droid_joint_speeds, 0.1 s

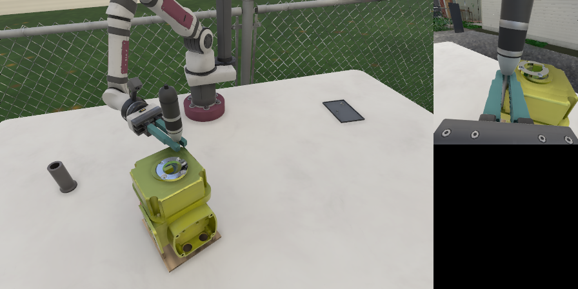R joints 48 43 115 64 95 -5, 437 -129 206, 81 57 -15, 58 -82 -1, 10. Camera 866 -125 561, -74 15 -65, 22 97 -4

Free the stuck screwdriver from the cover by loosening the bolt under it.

[0.01, 0.06, -0.18, -0.26, 0.10, 0.14, 1.00]
